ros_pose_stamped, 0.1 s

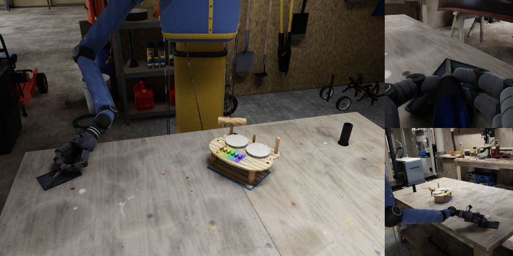R 768 -534 35, 84 -41 -35, -44 -90 0, 13, tips 0 -20 158, 15 15 159, -15 14 159. Base. Camera 1749 16 793, -87 -3 -50, -4 100 0
pose: {position: {x: 0.7676, y: -0.5340, z: 0.0346}, orientation: {x: 0.801, y: -0.185, z: 0.555, w: 0.129}}
gripper: {position: 0.0127}
thumb: {thumb_x: 0.0000, thumb_y: -0.0205, thumb_z: 0.1581}
index: {index_x: 0.0152, index_y: 0.0152, index_z: 0.1587}
middle: {middle_x: -0.0152, middle_y: 0.0142, middle_z: 0.1594}
base: {forward: 0.0000, left: 0.0000, turn_left: 0.000}

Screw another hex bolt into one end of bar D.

pose: {position: {x: 0.7707, y: -0.5353, z: 0.0339}, orientation: {x: 0.802, y: -0.185, z: 0.553, w: 0.128}}
gripper: {position: 0.0003}
thumb: {thumb_x: 0.0000, thumb_y: -0.0046, thumb_z: 0.1493}
index: {index_x: 0.0152, index_y: 0.0012, index_z: 0.1517}
middle: {middle_x: -0.0152, middle_y: 0.0023, middle_z: 0.1525}
